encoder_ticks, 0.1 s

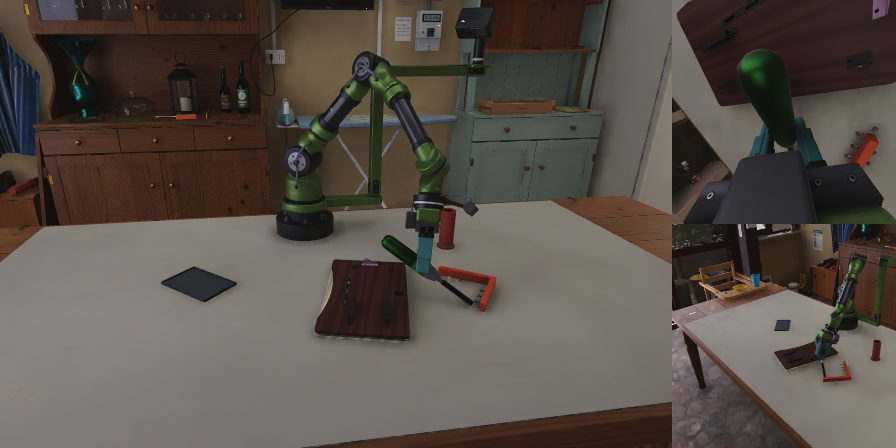R joints -61 35 -31 103 -14 40 138, 420 219 71, 35 -16 -92, -87 30 -39, 32. Camera 1257 -93 507, -92 14 -36, 15 99 0
1358,2446,1690,3217,1891,2508,3613,32

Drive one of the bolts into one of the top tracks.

1446,2440,1750,3182,1936,2559,3520,22
